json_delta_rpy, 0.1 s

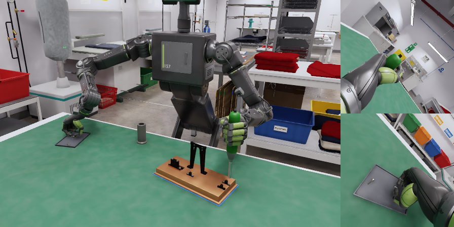R 458 -353 2, 0 0 -100, 23 -97 0, 3, tips 17 34 107, 18 60 108, 6 44 74, -10 40 66, -22 39 60. L 569 366 242, 85 -52 6, -51 -85 -12, 0, tips 35 -63 103, 20 -36 70, 5 -35 70, -9 -31 65, -21 -30 63. Base. Camera 1270 567 562, -83 -42 -36, -46 89 1

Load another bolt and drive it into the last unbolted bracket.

{"right": {"position": {"x": 0.0, "y": 0.0, "z": -1.0}}}
